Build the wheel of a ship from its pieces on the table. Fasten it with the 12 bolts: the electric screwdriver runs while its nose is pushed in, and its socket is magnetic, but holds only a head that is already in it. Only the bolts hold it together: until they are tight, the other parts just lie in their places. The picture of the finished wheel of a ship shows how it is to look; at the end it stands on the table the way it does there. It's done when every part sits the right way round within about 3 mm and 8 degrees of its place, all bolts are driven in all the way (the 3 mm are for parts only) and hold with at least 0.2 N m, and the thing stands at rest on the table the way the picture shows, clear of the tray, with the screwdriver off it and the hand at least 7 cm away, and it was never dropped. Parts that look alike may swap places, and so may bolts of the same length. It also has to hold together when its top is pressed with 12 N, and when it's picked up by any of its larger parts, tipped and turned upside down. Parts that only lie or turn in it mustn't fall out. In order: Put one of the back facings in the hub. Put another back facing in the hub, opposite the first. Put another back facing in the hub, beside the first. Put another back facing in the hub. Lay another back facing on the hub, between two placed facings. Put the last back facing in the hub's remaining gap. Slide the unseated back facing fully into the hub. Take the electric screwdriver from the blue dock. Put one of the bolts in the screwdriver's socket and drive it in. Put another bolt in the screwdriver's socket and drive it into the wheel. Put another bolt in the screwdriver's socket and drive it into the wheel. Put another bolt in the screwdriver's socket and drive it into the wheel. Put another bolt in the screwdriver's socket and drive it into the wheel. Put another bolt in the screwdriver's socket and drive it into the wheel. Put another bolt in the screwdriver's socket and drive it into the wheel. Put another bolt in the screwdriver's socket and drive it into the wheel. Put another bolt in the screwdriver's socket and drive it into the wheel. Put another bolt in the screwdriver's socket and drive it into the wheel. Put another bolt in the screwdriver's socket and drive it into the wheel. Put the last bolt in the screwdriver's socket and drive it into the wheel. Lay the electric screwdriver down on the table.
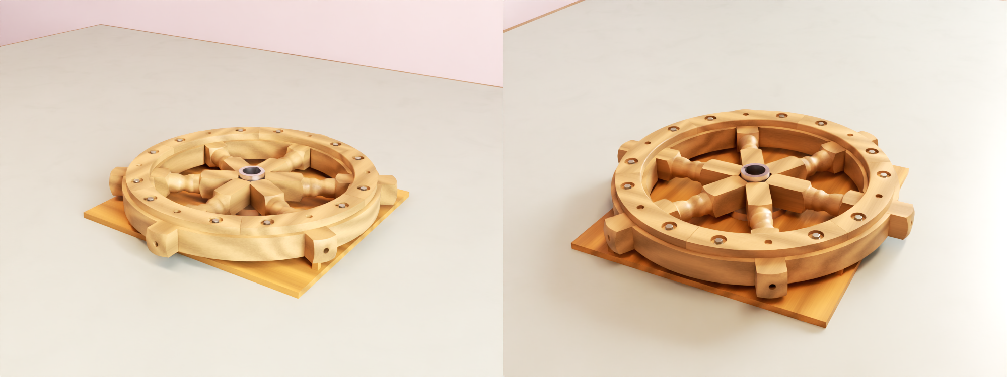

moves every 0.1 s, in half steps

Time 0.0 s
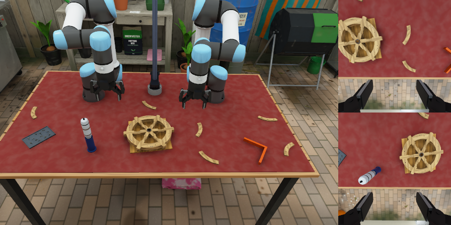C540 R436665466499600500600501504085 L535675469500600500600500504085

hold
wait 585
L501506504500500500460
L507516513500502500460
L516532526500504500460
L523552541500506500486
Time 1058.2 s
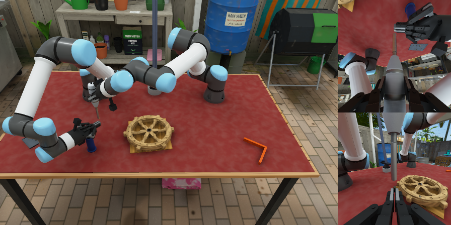C540 R415710471560510579579500439002 L416667474440564548437499422037

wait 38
R494500494 L507498502
R483500483497500499500 L521496505500498500500
R469500479492500496500 L539492509500496500500
R455502486484500491500 L560488513500492500500
R446506496473500484500 L572484517500490500500
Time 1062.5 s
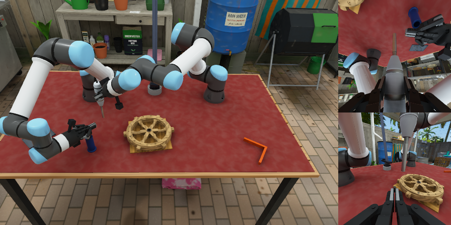C540 R408710468561513578579493439002 L424666476438564546440499420037

R442510504463498479500 L581484518500488500500
R442510510456496477500 L578492517499488498500
R444510516452494479500 L569498516499488498500
R447508519453494481500 L549506512499492498500
R448508521453492481500 L529514504500496500500
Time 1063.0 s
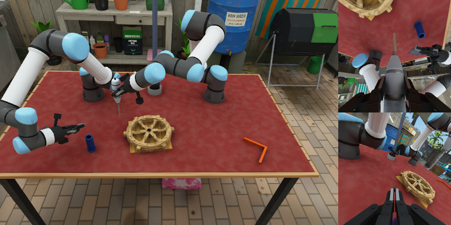C540 R393712471563529572575455452002 L443665480433564539449499414037

R444510522451490481500 L514514504502498499500
R446510521452488483500
R446510521452486485500 L500498500
R449508523451484488500
R447508523452484490500
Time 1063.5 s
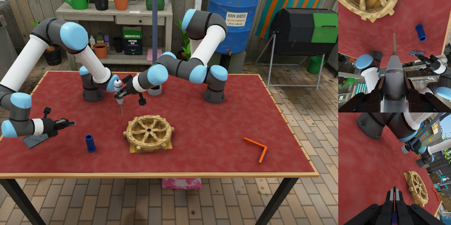C540 R378715477562548562568428488002 L445667481433564538450500413037

R447508523452482490500
R447508523452480491500
R446508521453478493500
R446508521454476495500
R448510521454474497500
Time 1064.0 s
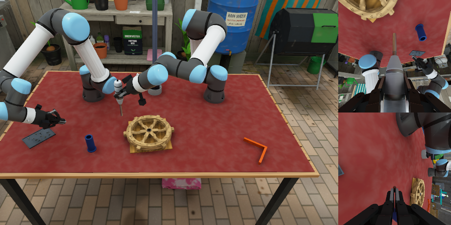C540 R363718483558566547558426533002 L445667481433564538450500413037

R449510523456474501500
R447510523456472503500
R449510523457470505500
R449514523460468506500
R449516523460466508500
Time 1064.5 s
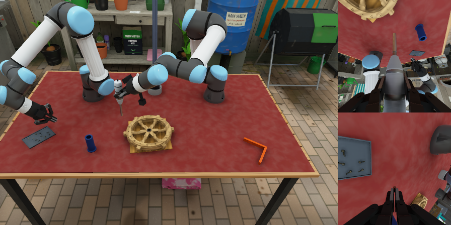C540 R348721489547583531543448574002 L445667481433564538450500413037

R446516521462464512500
R445516519465464515500
R445516519467464516500
R448518521470462517500
R448522521471460521500
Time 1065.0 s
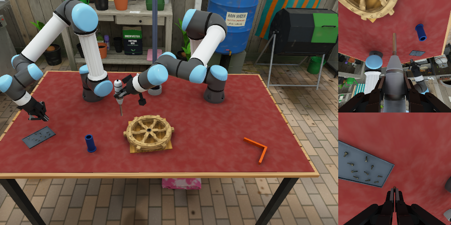C540 R333726495529594515516479596002 L445667481433564538450500413037

R450526520475460524500
R452530521477458525500
R458534519482460526500
R462540518487466524500
R471544513492474520500
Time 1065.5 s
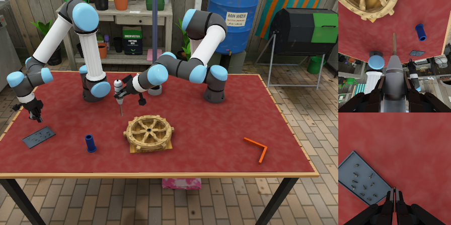C540 R320734500505600503482498598002 L445667481433564538450500413037

R483544506496484512500
R492538503498492507500
R498530501
R500518500
hold
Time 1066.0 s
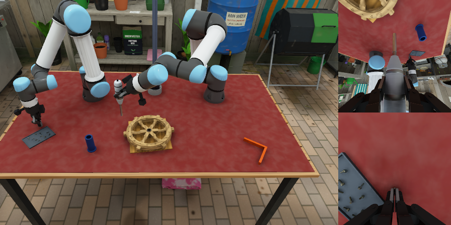C540 R318743501499600501474498597002 L445667481433564538450500413037

hold
hold
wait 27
R500498500 L499498498
R500482500 L486496496
R500464500499502498500 L470492494500502500500
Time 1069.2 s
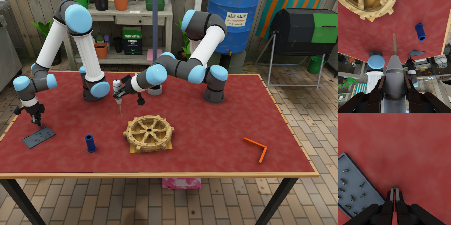C540 R318742501499600501474499597002 L443666480433564538450500413037

R506450498501508496500 L450488490498506501500
R514444497505514490500 L433486486498508501500
R523442492508524482500 L422488483500508500500
R529446487513534476500 L417492483501508502500
R537452485518540474500 L426500484501508502500
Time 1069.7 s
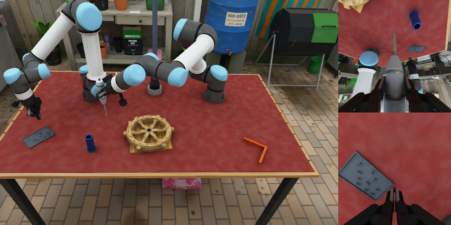C540 R324726499513599506496494600002 L423664476437564544443500418037

R545458484523542475500 L441508485501506502500
R550464480525542476500 L464516489501504502500
R551472477528542477500 L483518493
R555476476531540480500 L497510497
R558478477533538484500
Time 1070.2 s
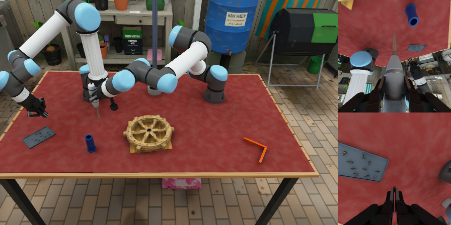C540 R336718494533592520527471592002 L416668474438564546441500420037

R560480477536538487500
R560486477538538488500 L500498500
R560490477539536490500
R560492477542534492500
R560492477543532495500
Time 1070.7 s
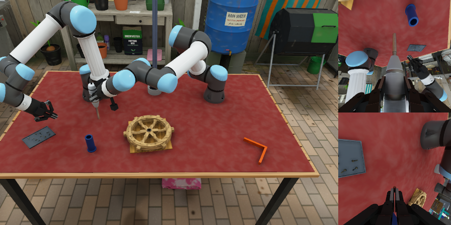C540 R354714488550578538553438558002 L416668474438564545441500419037

R559494475544530497500
R557496475545528501500
R557498475547528502500
R556496474546526505500
R557496475547524507500
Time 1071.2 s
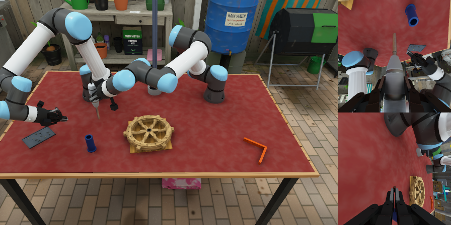C540 R370712481558561553566426514002 L416668474438564545441500419037

R559496475548522509500
R559496475548520509500
R559494475548518510500
R560496477550516514500
R560496479548514517500
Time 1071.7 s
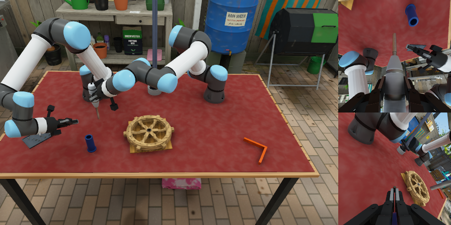C540 R386710475561542567574439471002 L416668474438564545441500419037

R560496479547512517500
R561496480547512517500
R560496485549510519500
R561496487548508521500
R564498488546506522500
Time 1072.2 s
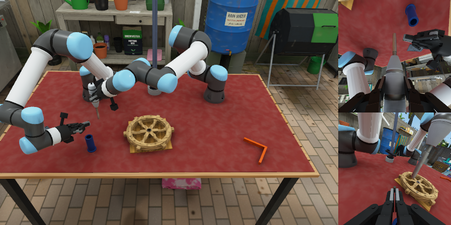C540 R403709470561524576579474445002 L416668474438564545441500419037

R562500495543506521500
R556502503538504518500
R542502511526502514500
R527502511513502508500
R513502508506502504500
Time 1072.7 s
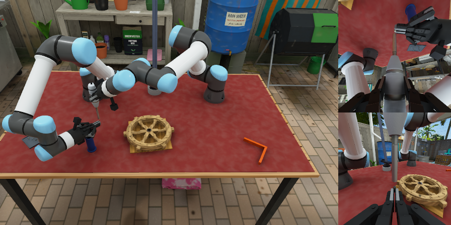C540 R415709472560512579579500439002 L416668474438564545441500419037

R503500503
R500500500500500500500
hold
hold
hold
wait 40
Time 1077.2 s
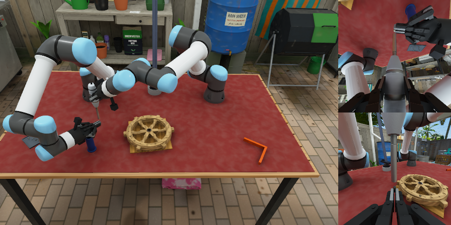C540 R415709472560512579579500439002 L416668474438564545441500419037

L502498499500502500500
L502504499500504500500
L502512499500506500500
L502514499500506500500
R500498500 L502510499500506500500
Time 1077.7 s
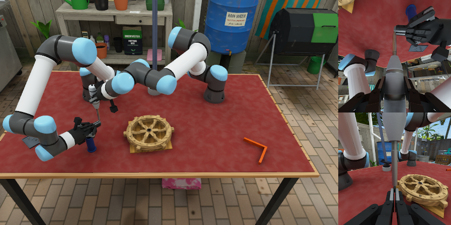C540 R415709472560512579579500439002 L417670474440564548437499422037

hold
L500502500
L500502500
hold
L502502499
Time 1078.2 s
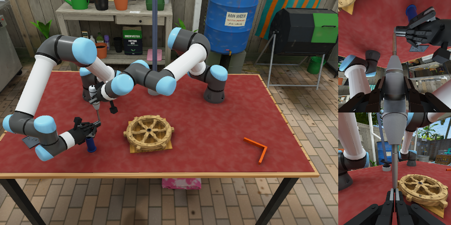C540 R415709472560513579579500439002 L417671474440564548437499423037

L502502499500498500500
L499504498500492500500
L499504498499486498500
L500502500499480498500
L500500500499476498500
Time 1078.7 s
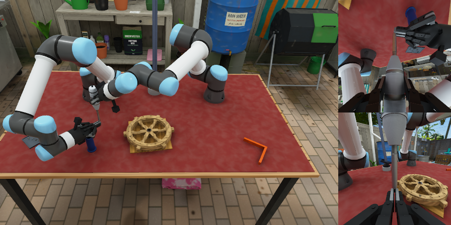C540 R415709472560513579579500439002 L417671474435564541446500416037

L500502500499472498500
L500500500498472501500
L502500499498482501500
hold
hold
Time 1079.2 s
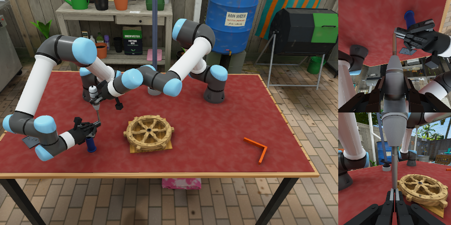C540 R415709472560513579579500439002 L417672474429564531460500408037

hold
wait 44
R500500500500500500514
R500500500500500500504
R494500494 L503494501
R483500483 L512482498
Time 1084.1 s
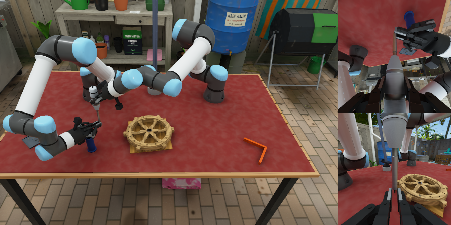C540 R415709471560513579579500439011 L417672474429563530460499408037

R462502475492500503497 L533486497
R436504476483500506500 L559502492501504497500
R418506485471500515503 L579520489500506500500
R408510499461502522500 L591528487500510500500
R403510509457504528500 L595532487500512500500
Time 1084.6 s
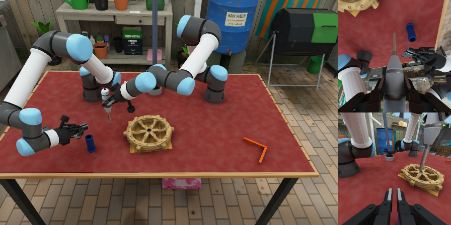C540 R396711467559534573579496439009 L433674472430564532457499410037

R402514511456504531500 L595538485502512499500
R404512515455504535500 L591544487502512499500
R403510520456506537500 L583550489502512499500
R402510522458508538500 L569554490499512498500
R403514520461510539500 L550556491499512498500
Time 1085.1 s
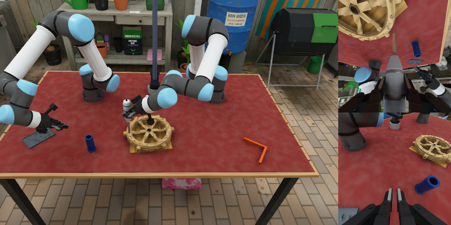C540 R370714471546574549576494436009 L457687469434564540448499415037

R402516518462512541500 L532550495500510500500
R404516517462512543500 L516538498
R405520519465514544500 L506522500
R407526520465516544500 L502508499499502498500
R411536517467518544500
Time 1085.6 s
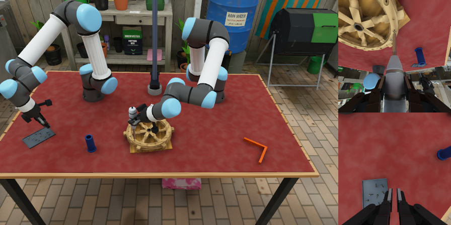C540 R343720476518597516568499427009 L461696468436564543444499417037

R414546514469520545500 L500498500500500500500
R429556510471520544500
R451560507474518539500
R472552506480514533500
R489540504485510522500
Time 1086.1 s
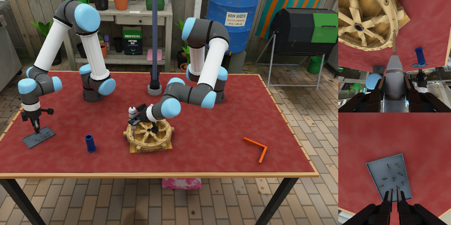C540 R327733478485598492555501416009 L461696468436564543444499417037

R498526501490506514500
hold
hold
R500500500
hold
hold
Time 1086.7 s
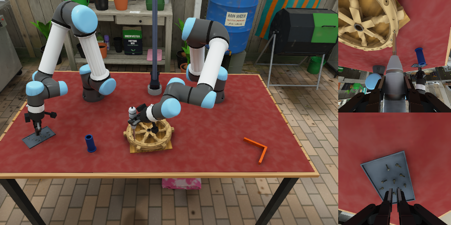C540 R326737478478597488553501415009 L461696468436564543444499417037

hold
hold
hold
hold
hold
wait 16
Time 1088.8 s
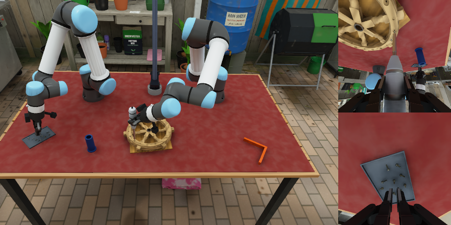C540 R326737478478597488553501415009 L461696468436564543444499417037

hold
hold
hold
hold
hold
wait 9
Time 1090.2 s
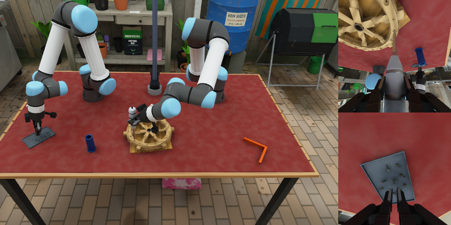C540 R326737478478597488553501415009 L461696468436564543444499417037

hold
hold
hold
hold
hold
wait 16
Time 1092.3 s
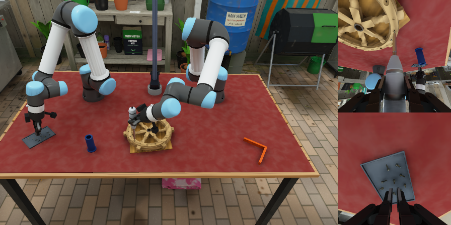C540 R326737478478597488553501415009 L461696468436564543444499417037

hold
hold
hold
hold
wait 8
R500504500 L500500500
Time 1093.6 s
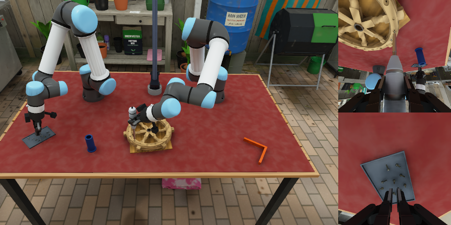C540 R326737478478597488553501415009 L461696468436564543444499417037

R500514500500496500500 L498504501
R500522500 L498506501
R500520500 L500504500
R500514500 L500502500
R499508498 L500504500
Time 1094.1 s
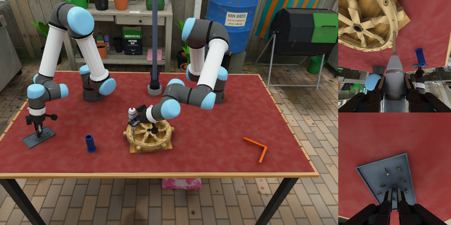C540 R326741478479597488554501416009 L461698468436564543444499417037

R500506500 L500504500
L500502500
R500500500500500500503 L500502500
R500500500500500500503
R500500500500500500495 L502502499
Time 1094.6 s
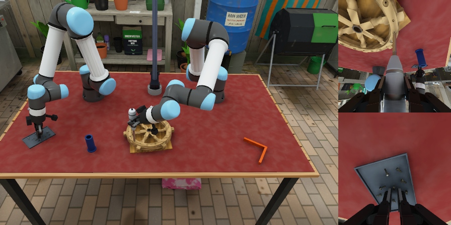C540 R326742478479597488554501416012 L461699468436564543444499417037

L502504499
hold
hold
hold
R503500501
R503502501502500495500
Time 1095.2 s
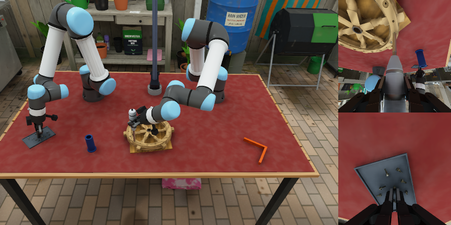C540 R326742478479597488554501416005 L461700468436564543444499417037

R503502501509500484500
R503502501515500476500
R503504503516500473500
R503502503515498476500
R501502504
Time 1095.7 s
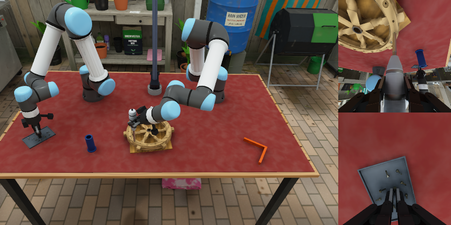C540 R327742479498600499555500416005 L461699468436564543444499417037

hold
hold
hold
hold
hold
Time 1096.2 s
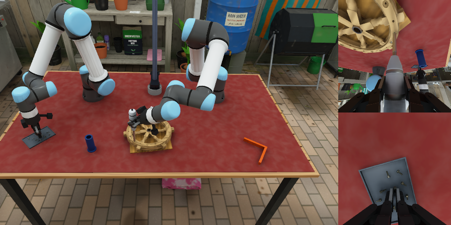C540 R327743479499600500555500416005 L461699468436564543444499417037

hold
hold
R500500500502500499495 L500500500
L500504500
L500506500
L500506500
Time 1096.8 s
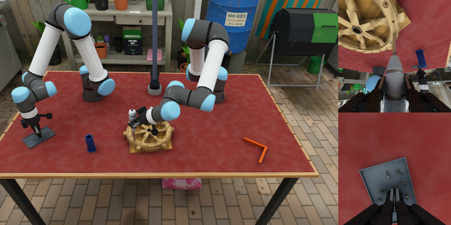C540 R327743479500600501555501416002 L461700468436564543444499417037

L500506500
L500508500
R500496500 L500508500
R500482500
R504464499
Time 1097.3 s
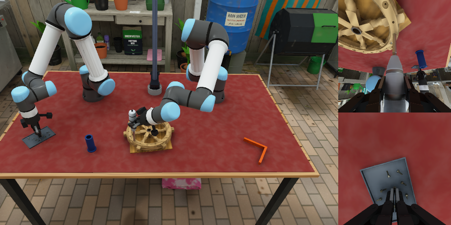C540 R327741479500600501555501416002 L461701468436564543444499417037

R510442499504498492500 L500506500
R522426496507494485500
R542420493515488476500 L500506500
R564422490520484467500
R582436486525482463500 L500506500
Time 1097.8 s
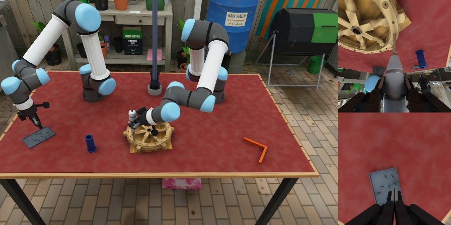C540 R336722478515598510561499421000 L461701468436564543444500417037

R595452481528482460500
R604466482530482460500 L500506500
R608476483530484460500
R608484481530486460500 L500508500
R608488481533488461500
